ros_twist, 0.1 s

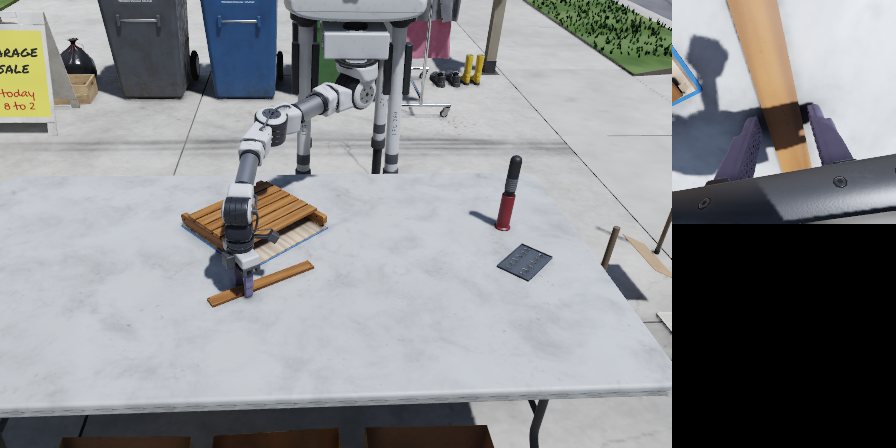R 841 -327 779, 0 0 -100, 86 51 0, 46. Base. Camera 2020 -190 1727, -84 7 -54, 6 100 2

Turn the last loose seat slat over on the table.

twist: {linear: {x: -0.008, y: 0.020, z: 0.050}, angular: {x: -0.06, y: -0.11, z: -0.44}}
gripper: {position: 0.051}
cmd_vel: {linear: {x: 0.000, y: 0.000}, angular: {z: 0.00}}
